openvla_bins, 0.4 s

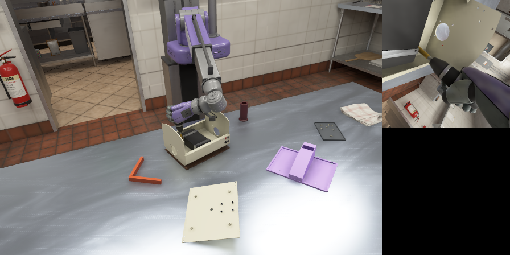R -95 -62 1140, -61 -20 77, -69 61 -39, 0, tips 37 65 102, 19 31 75, 6 29 74, -8 26 68, -19 28 64. Base. Camera 711, -6 -84 -53

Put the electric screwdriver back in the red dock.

128 124 125 128 128 128 0 128 128 128 128 128 128 128 127 128 129 128 128 128 128 128 128 128 128
